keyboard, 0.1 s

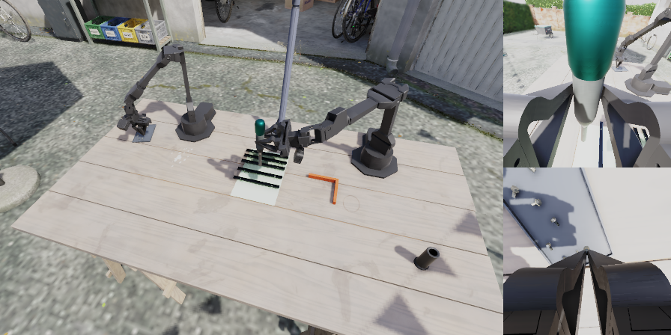R -604 886 1085, 1 100 -3, 94 -2 -34, 2. L 9 593 681, -95 25 17, 17 0 99, 29. Camera 1683, -2 73 68, 100 3 0

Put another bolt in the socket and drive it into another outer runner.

R> r3 s19 k2 e2 x2 L> x10
